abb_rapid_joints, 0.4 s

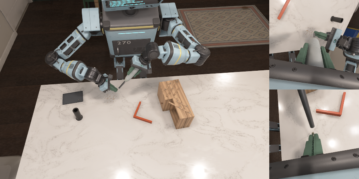R joints 70 55 -58 124 -93 66 -32, 394 -133 150, 0 60 -80, 100 0 0, 2. L joints 105 28 -70 118 -88 75 -91, 398 -19 302, 1 -55 -84, 0 -84 55, 32. Torso joints 440. Base. Camera 1159 -60 1166, -60 4 -80, 8 100 -1
T_ROB_R: MoveAbsJ [69.9,55.2,-58.1,124.0,-92.9,66.1,-32.2], vmax, fine, tool0;
T_ROB_R: g_MoveTo 1.7;
T_ROB_L: MoveAbsJ [104.9,28.5,-70.0,117.8,-88.2,74.7,-91.4], vmax, fine, tool0;
T_ROB_L: g_MoveTo 32.4;
Set_torso [439.8];
Set_base [0.0,0.0,0.0];

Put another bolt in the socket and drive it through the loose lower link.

T_ROB_R: MoveAbsJ [70.0,54.9,-58.2,124.1,-93.2,66.3,-31.9], vmax, fine, tool0;
T_ROB_R: g_MoveTo 0.1;
T_ROB_L: MoveAbsJ [104.9,28.5,-69.9,117.9,-88.1,74.6,-91.4], vmax, fine, tool0;
T_ROB_L: g_MoveTo 1.2;
Set_base [-0.1,-0.1,0.0];
